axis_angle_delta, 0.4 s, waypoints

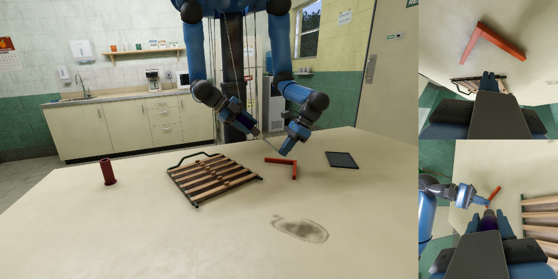R 499 -2 196, 14 75 -64, 50 -61 -61, 38. L 492 127 78, 1 -53 -85, 100 1 1, 2. Base. Camera 1224 -130 412, -94 -4 -33, -2 100 -8

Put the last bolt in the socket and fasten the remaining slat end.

right position: 0.0 0.0 0.1; rotation: 0.99 -0.14 -0.02 0.1; gripper: 2.9
left position: -0.1 -0.2 0.2; gripper: 0.0
base: 0.0 0.0 0.0
